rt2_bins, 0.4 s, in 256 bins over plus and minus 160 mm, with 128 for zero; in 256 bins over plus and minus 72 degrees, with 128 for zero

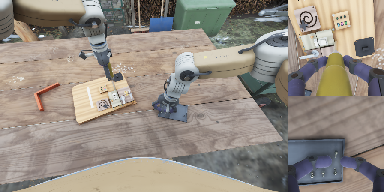R 370 -95 17, 3 12 -99, 24 96 12, 13, tips 0 -15 130, 0 14 131. L 501 167 151, 0 0 -100, 97 23 0, 22, tips 0 19 146, 0 -20 147. Base. Head 0 57. Camera 94 0 589, 54 0 -84, 0 -100 0

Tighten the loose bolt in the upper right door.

0 128 128 128 128 128 128 230 128 128 128 128 128 128 129 128 125 128 128 128 240 128 128 128 128 128 128 128 128 128 128 128
